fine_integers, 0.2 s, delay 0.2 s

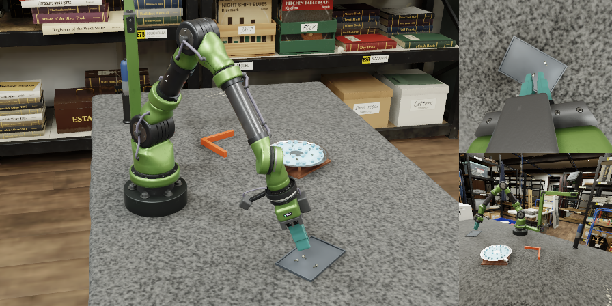R 298 -335 813, 37 -9 -93, -23 -97 0, 12. Camera -90 -1337 1534, 19 88 -43, 98 -21 1
29833,-33547,81304,30208,-3608,5926,1213

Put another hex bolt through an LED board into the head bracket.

29441,-34096,79613,30125,-3612,5862,1213
